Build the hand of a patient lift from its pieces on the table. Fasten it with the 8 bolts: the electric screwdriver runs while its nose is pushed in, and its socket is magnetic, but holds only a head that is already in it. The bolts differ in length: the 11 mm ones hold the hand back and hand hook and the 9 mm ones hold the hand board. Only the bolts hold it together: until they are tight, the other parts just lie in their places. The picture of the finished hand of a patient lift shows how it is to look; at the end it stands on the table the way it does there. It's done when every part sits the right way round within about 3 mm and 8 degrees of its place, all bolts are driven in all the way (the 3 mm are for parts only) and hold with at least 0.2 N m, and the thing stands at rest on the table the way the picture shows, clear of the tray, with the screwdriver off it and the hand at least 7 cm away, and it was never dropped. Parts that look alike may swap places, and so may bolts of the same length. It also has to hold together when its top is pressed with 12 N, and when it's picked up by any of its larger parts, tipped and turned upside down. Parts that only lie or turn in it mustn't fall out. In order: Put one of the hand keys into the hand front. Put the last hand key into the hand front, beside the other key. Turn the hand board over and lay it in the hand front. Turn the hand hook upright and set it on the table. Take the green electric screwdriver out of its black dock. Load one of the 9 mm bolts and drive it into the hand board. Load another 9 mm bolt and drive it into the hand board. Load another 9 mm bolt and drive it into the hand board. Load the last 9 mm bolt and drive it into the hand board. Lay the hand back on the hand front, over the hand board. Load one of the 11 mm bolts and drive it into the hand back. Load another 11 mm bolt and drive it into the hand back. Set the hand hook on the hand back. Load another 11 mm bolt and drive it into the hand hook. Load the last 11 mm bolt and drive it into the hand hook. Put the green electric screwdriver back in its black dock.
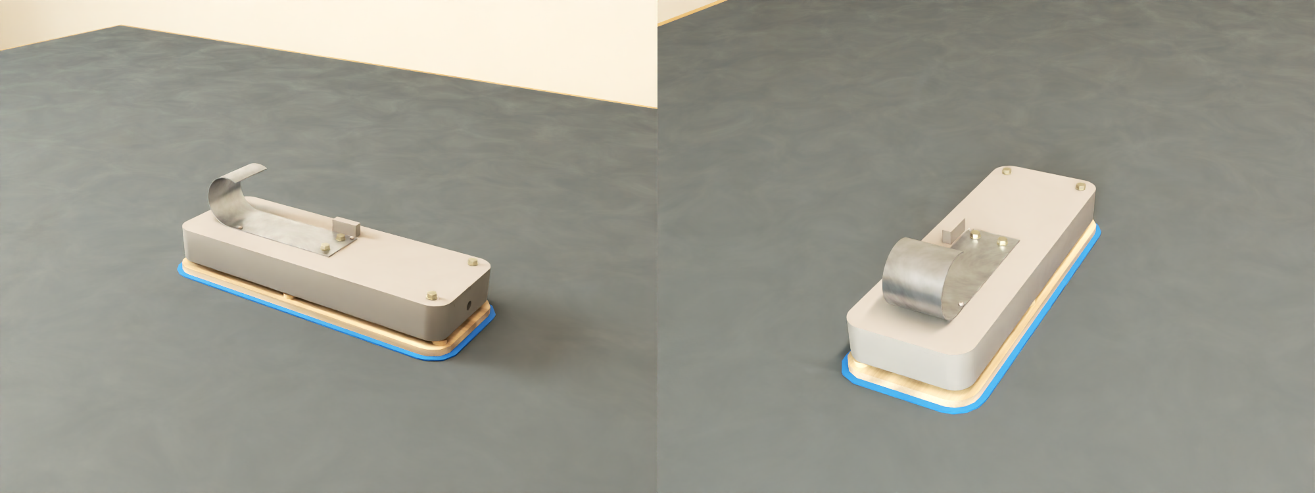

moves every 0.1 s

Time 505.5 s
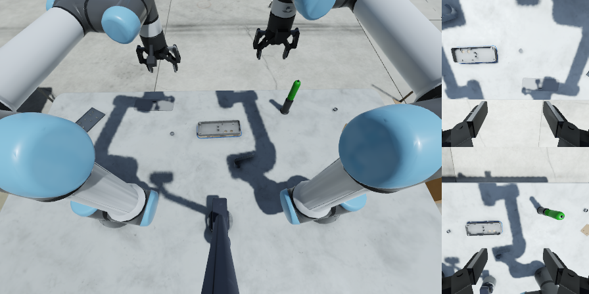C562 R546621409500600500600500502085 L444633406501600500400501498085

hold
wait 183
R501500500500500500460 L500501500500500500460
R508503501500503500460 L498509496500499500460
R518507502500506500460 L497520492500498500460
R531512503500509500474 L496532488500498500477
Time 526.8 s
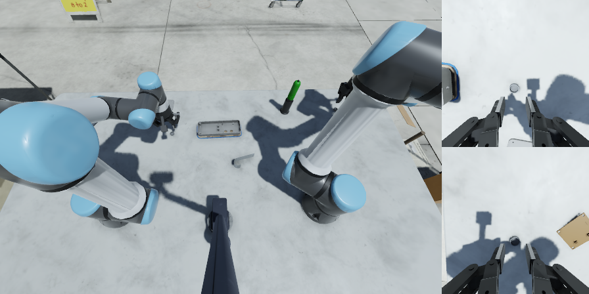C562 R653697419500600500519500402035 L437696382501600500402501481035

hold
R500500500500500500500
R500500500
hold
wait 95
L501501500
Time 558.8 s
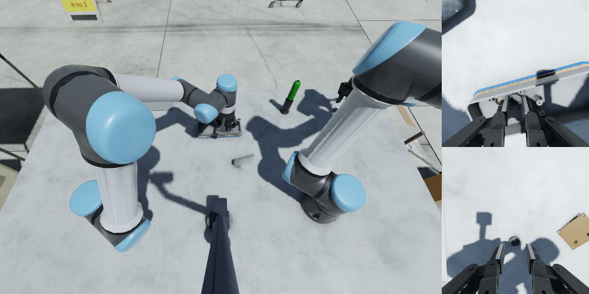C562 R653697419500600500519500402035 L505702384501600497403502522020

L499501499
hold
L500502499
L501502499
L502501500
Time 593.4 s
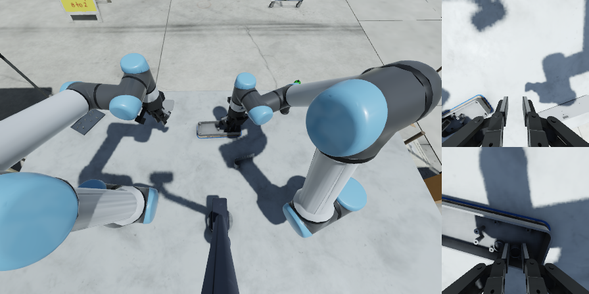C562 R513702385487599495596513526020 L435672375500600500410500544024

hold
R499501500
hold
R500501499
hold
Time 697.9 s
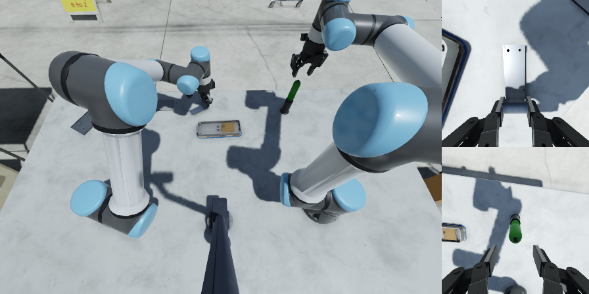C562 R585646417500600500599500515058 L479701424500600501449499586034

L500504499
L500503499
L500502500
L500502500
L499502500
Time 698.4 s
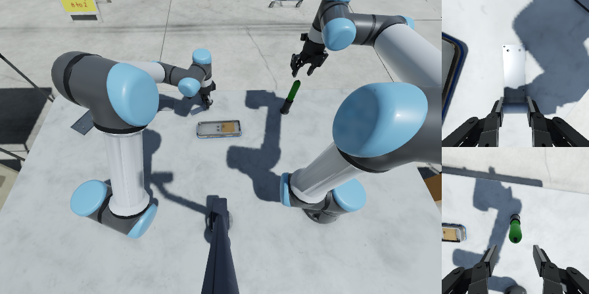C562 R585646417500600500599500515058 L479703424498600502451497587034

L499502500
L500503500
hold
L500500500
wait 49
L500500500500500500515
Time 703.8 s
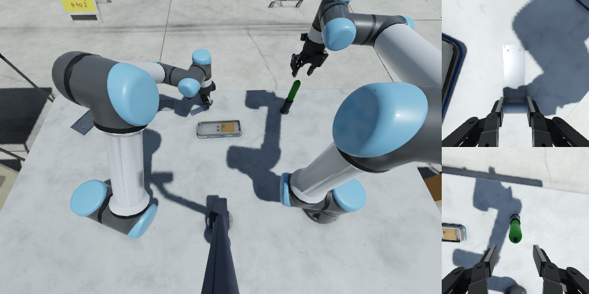C562 R585646417500600500599500515058 L479703424498600502451497587034

L500500500500500500512
hold
hold
hold
hold
L500495500
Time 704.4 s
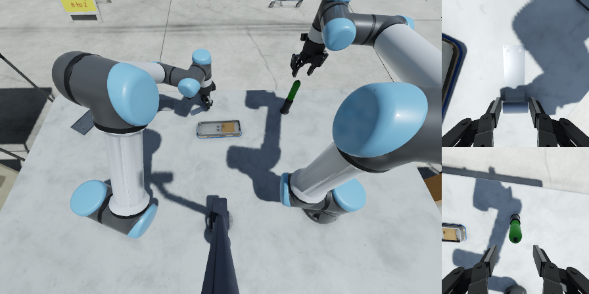C562 R585646417500600500599500515058 L479703424498600502451497587046

L500486499
L498478499500499500500
L493474499500497500500
L481479499500492500500
L464490497500486500500
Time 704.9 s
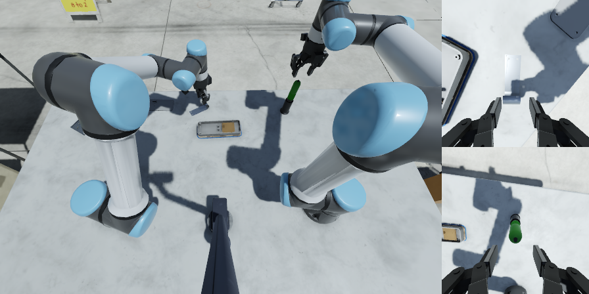C562 R585646417500600500599500515058 L475693423498600502446497584046

L451499495500481500539
L445501495500480499500
L445500494500480499500
L444500491499479500500
L446500490499479501500
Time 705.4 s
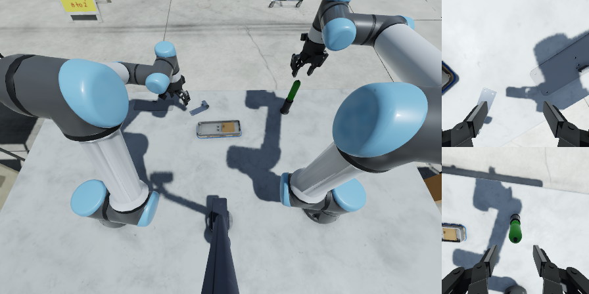C562 R585646417500600500599500515058 L443693419499600501417498555085

L447501493500479501500
L447501495500479500500
L446500493500479500500
L447500493500480500500
L447501494500480501500
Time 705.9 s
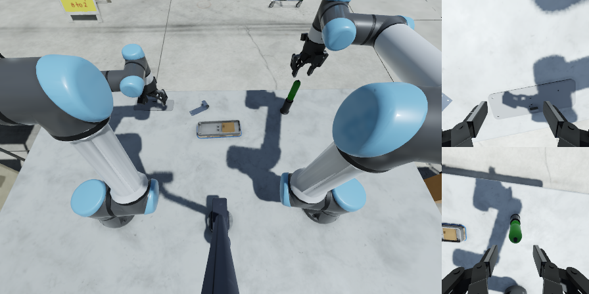C562 R585646417500600500599500515058 L417693416499600501403499522085

L449502494499480501500
L449501493500479500500
L448502491500479500500
L447502491500479501500
L446502492499480501500
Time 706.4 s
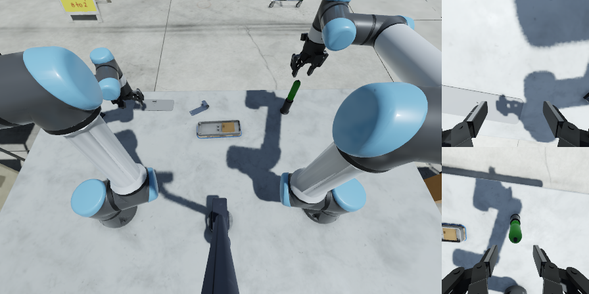C562 R585646417500600500599500515058 L385694412499600501402500479085

L445501494500480501500
L445502494500479500500
L447503494500479500500
L449503494500480501500
L448503494500480501500
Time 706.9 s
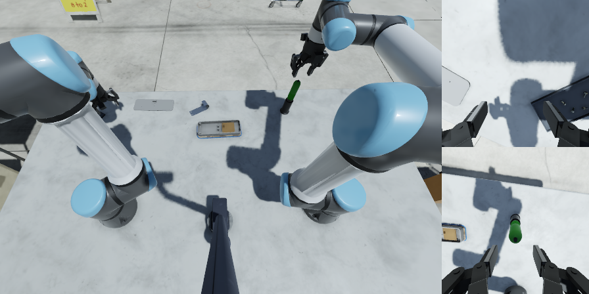C562 R585646417500600500599500515058 L356695408500600501418500443085

L447503493500480501500
L447502492500479500500
L448501493500480500500
L452502495500482501500
L459502497500485501500
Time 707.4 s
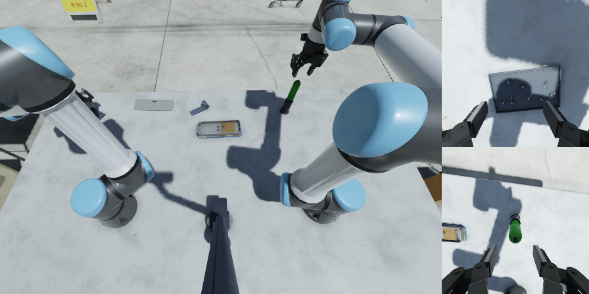C562 R585646417500600500599500515058 L328696405500600501444501417085

L467501497500488501500
L478500498500492501500
L489500499
L498500500500499500500
hold
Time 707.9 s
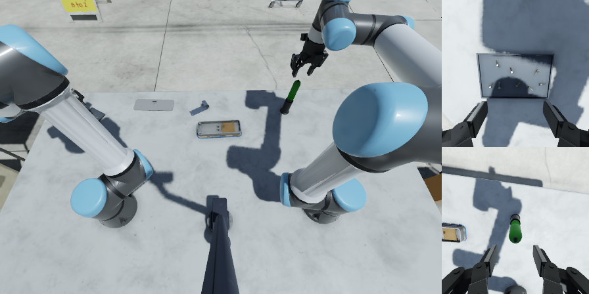C562 R585646417500600500599500515058 L320696404500600501452501412085

hold
hold
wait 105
R500507500
R500516500
R500524499
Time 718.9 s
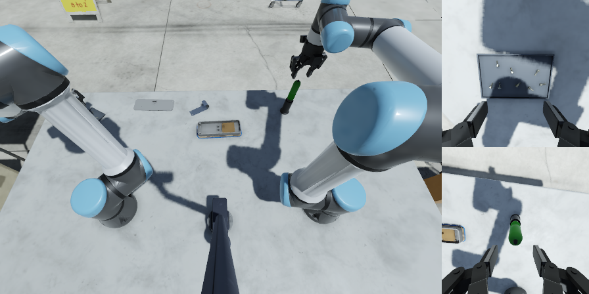C562 R585649417500600500599500515058 L320696404500600501452501412085

R500527498
R500528498
R500526500
R500522501
R500519500
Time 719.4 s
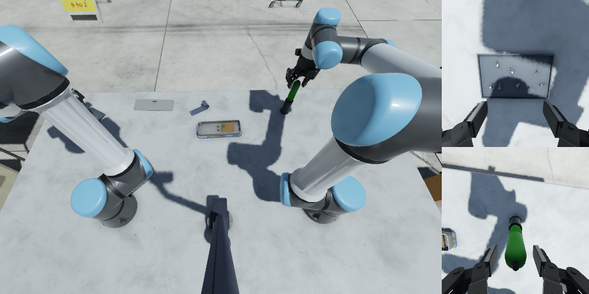C562 R585663417500600499599500515058 L320696404500600501452501412085

R500515500
R501511501
R500506500
R500502500
hold
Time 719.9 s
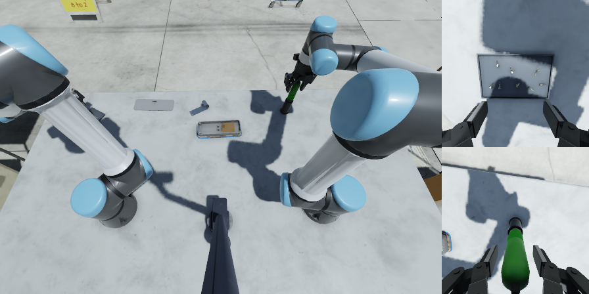C562 R585669417500600500599500515058 L320696404500600501452501412085

R500500500500500500473
hold
hold
hold
R500500500500500500493
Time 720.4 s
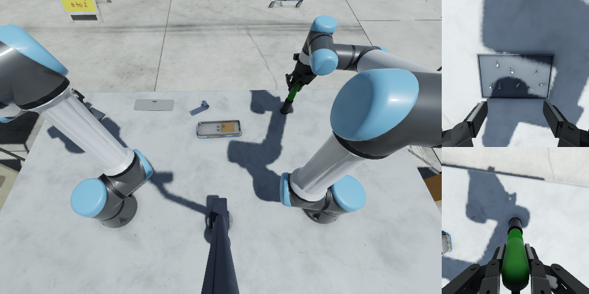C562 R585669417500600500599500515031 L320696404500600501452501412085

hold
R500500500500500500490
hold
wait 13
R500498500 L500500500500502500460
R500492500 L501500500500507500460
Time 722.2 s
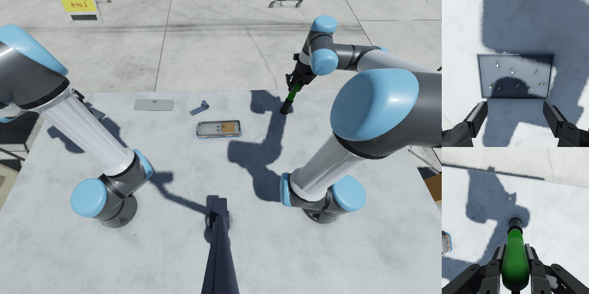C562 R585668417500600500599500515031 L320696404500600501451501413079

R501483500 L503499500500514500460
R501473500 L504499499500523500460
R500467499 L505498499500530500500
R500466499 L506498499499532500500
R500465500 L506498499499535500500
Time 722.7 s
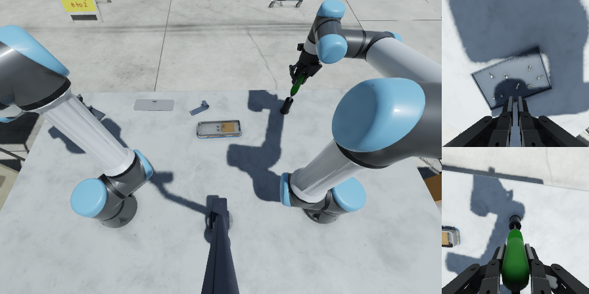C562 R585657416500600500599500515031 L322696404500600501422500437006

R500467501 L506499498500535500500
R500469501 L506498498500534500500
R500475501 L506498498500535500500
R500481501 L506499498500536500500
R500491500 L506499498500535499500
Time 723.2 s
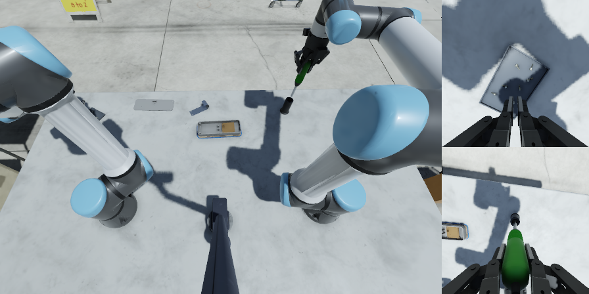C562 R585640417500600500599500515031 L326695403500600501400500505006

L505499498499535499500
R500500500 L505499497499535500500
L505498497500535500500
L506498498500535500500
L506498498500536500500
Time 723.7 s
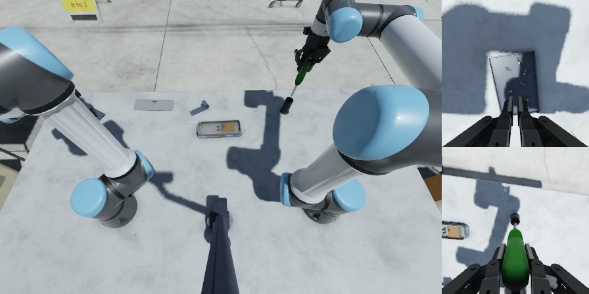C562 R585640417500600500599500515031 L329694401500600500425500566006

L506499498500535500500
L506500498500535500500
L506501498500535499500
L506502498500535499500
L505504498500533500500
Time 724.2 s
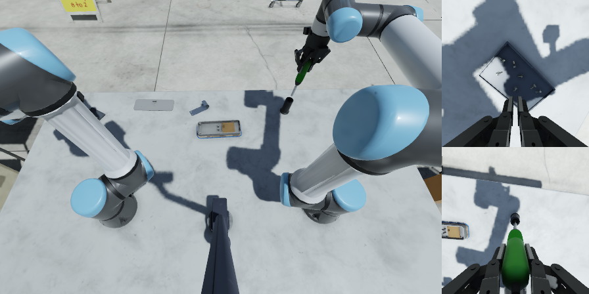C562 R585640417500600500599500515031 L332694400501600501481500598006

L505507498500530500500
L504510499500521500500
L502511499500512500500
L501507499
L500502500500501500500
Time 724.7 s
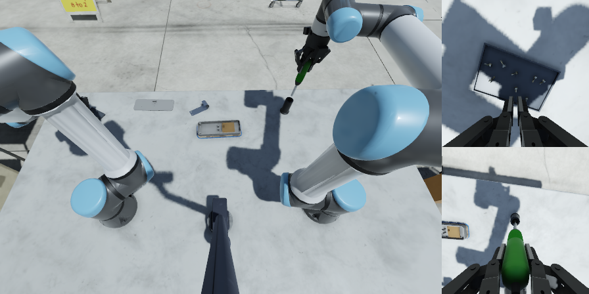C562 R585640417500600500599500515031 L334699400501600500515500599006

hold
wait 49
L500501500
L500503500
L500505499500501500500
L501506499
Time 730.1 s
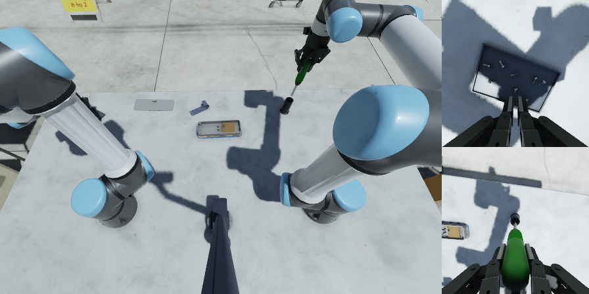C562 R585640417500600500599500515031 L334700400500600500516499599006

L501505500
L501505501
L500505501
L500505500500501500500
L500505500
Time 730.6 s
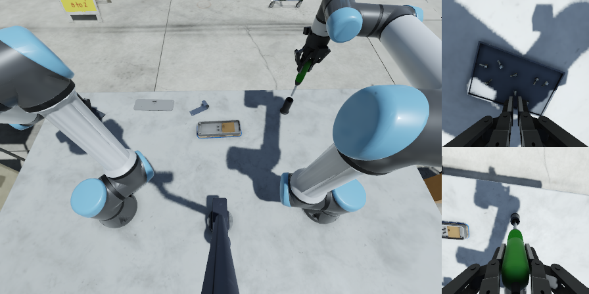C562 R585640417500600500599500515031 L334702400500600500516500599006

L500505500
L500504500
L499503500
L499502500
L500502500
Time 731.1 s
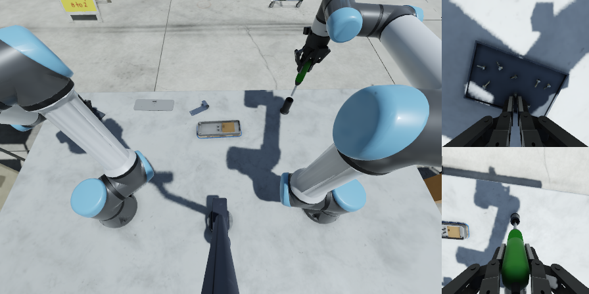C562 R585640417500600500599500515031 L334705400500600500517500599006

L500502500
L500502500
L500502500
hold
L500500500
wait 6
L501500500
L501501500500500500494
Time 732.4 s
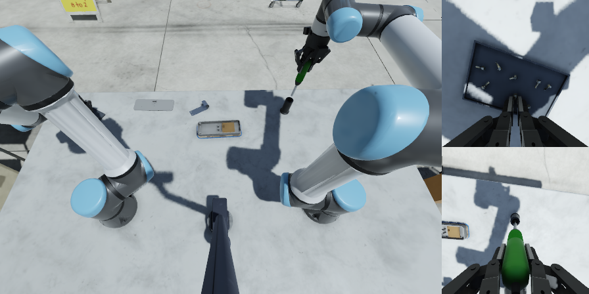C562 R585640417500600500599500515031 L334705400500600500517500599006

hold
hold
hold
hold
hold
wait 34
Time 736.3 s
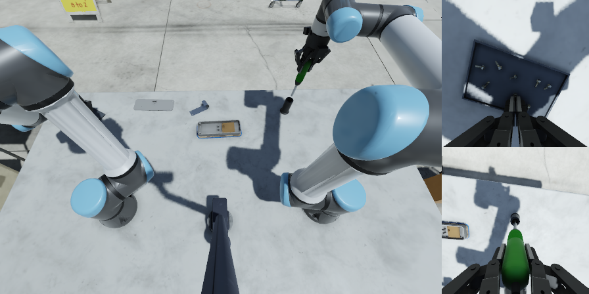C562 R585640417500600500599500515031 L334705400500600500517500599002

hold
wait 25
R496498502500499500500 L500496500
R489495505500495500500 L500488501
R479492510500491500500 L503479502500501502500
R468488515500487500500 L510473501500504505500
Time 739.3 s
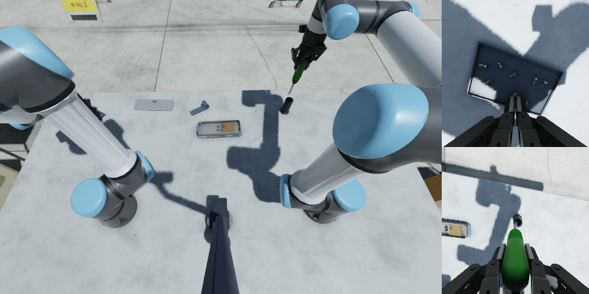C562 R580638419500600500598500522031 L335701400499600501517500598002

R459486518500484500500 L521474498500509509500
R455483519500482500500 L536482495500515515500
R454483518500481501500 L547490493501518519500
R453484514500482501500 L550492493503518521500
R451486511500482501500 L550492493505518521500
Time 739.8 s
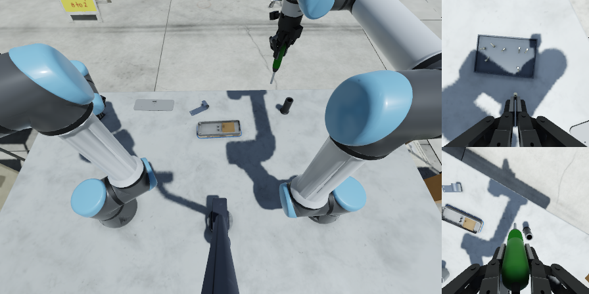C562 R556630428501600499585500552031 L354691398472596507542506591002

R449488509501481501500 L549492494506517520500
R448490507500481501500 L549491495507516519500
R447490506500482501500 L551489497509515518500
R446490504500483501500 L552488499510514517500
R447489500500482501500 L552488499511514516500
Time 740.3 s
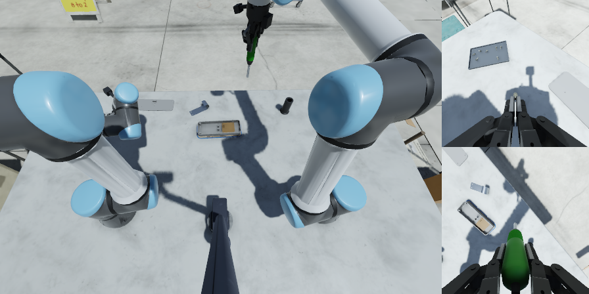C562 R527624432500600499562500578031 L382685395446577532563513576002

R448489496500482500500 L552488498513513515500
R450491493501482500500 L551487497514512513500
R449493490500481501500 L553487497515511512500
R449495488500481501500 L553488497515511510500
R450496487500482501500 L553489497516510509500
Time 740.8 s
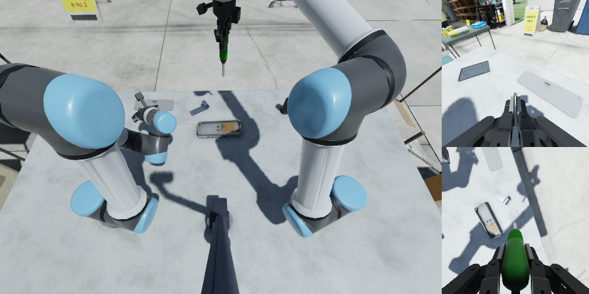C562 R499620427501600500531500595031 L411678393440551562576512564002

R450496486500482501500 L552490497517509507500
R452496484500482500500 L549491496517508505500
R452496481500482500500 L546492496516508504500
R454497479500482501500 L536491497513506502500
R456499478499482501500 L521489499508503501500
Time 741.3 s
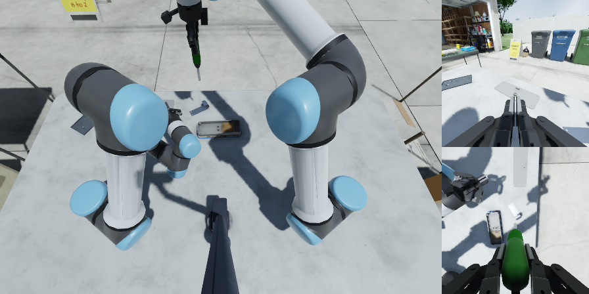C562 R476618419501600500501500600031 L434673390447528580584503555002

R456501475500481500500 L510490500
R456503472500482500500 L503495501
R456503468500482501500 L501499501
R458501466500482501500
R461500467500482500500
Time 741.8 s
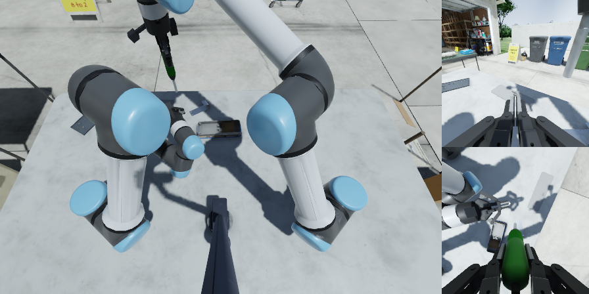C562 R449619402500600500463500593031 L438669390448524582584501554002

R464502472499484500500
R471506479499488500500 L500500501500501500500
R484511488500494500500
R494512495500497501500 L500500500
hold
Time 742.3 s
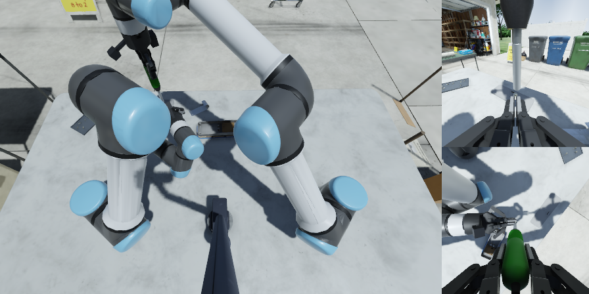C562 R437624392501600500447500584031 L438669390448524582585501553002

R500500500
hold
L500500500
hold
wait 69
R500501500
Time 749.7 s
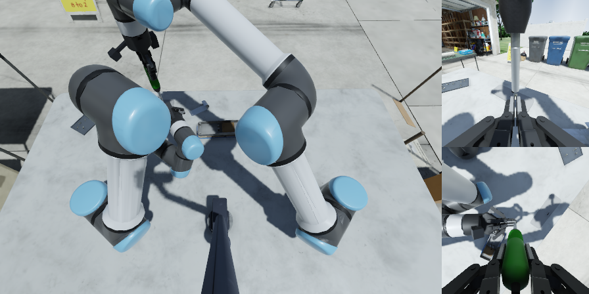C562 R437624392500600500446500584031 L438669390448524582585501553002

R500505502
R500507502
R500505501
R499502500
hold
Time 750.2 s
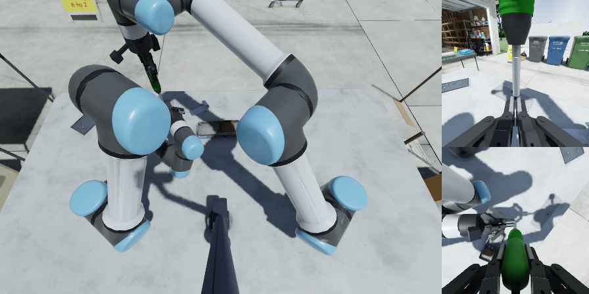C562 R437627393500600500446500584031 L438669390448524582585501553002

hold
L500499500
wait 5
R499500501
R498500502
R497500501
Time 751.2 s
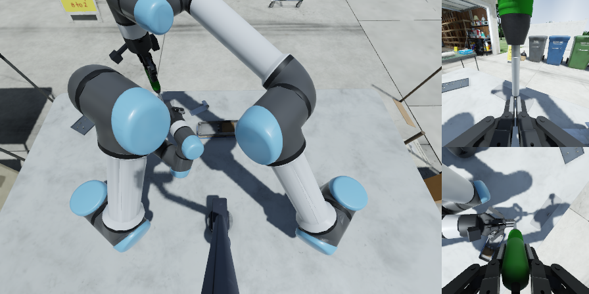C562 R437627393500600500446500584031 L438669390448524582585501553002

R498500499
R499499498
hold
R500499499
R501499499
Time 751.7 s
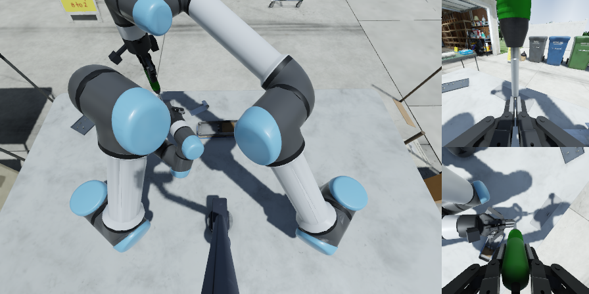C562 R436627393501600501446500584031 L438669390448524582585500553002

R501499500
R501499501
hold
R500499502
R499499501
